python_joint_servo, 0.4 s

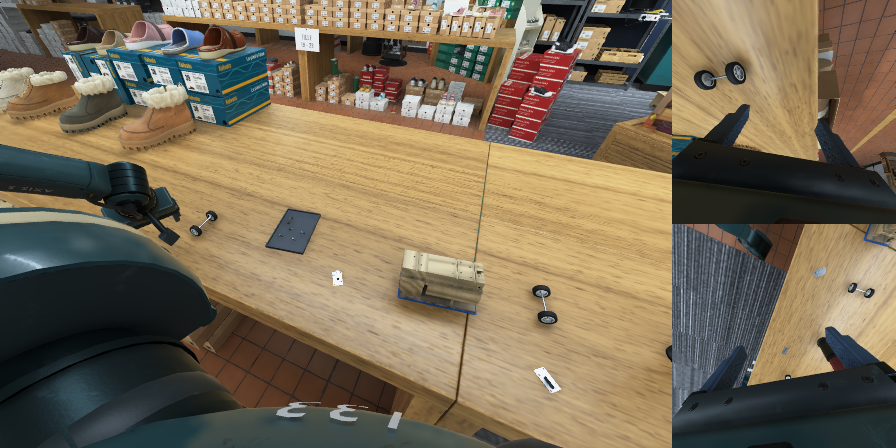R joints 110 62 -86 109 -73 107 -84, 399 -284 285, -1 0 -100, 71 71 -1, 110. L joints 41 115 -79 114 -131 51 -76, 245 655 72, 15 55 -82, -97 26 0, 92. Torso joints 327. Base. Head 35 42. Camera 98 48 502, 61 43 -67, 57 -82 0
right.servo_j([1.916, 1.076, -1.493, 1.910, -1.277, 1.871, -1.468])
right.gripper.move(0.110)
left.servo_j([0.708, 2.005, -1.371, 1.993, -2.280, 0.887, -1.321])
left.gripper.move(0.092)
torso.move(0.327)
base.move(0.000, 0.000, 0.000)
head.move(0.610, 0.735)

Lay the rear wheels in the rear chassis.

right.servo_j([1.915, 1.076, -1.493, 1.909, -1.277, 1.871, -1.468])
left.servo_j([0.709, 1.980, -1.341, 1.967, -2.230, 0.919, -1.329])
head.move(0.608, 0.735)
